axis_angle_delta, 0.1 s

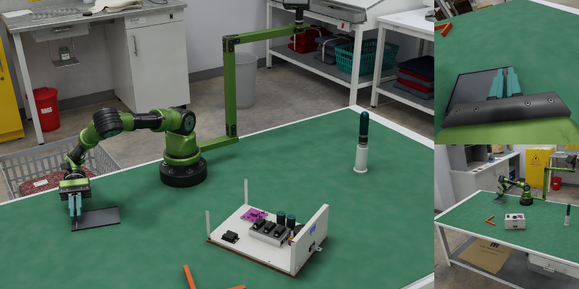R 85 -403 28, 87 -26 -42, -27 -96 3, 9. Camera 1417 -569 905, -79 40 -46, 47 88 -4

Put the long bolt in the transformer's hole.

position: 0.0 0.1 -0.5; rotation: -0.95 0.19 0.24 2.1; gripper: 1.0
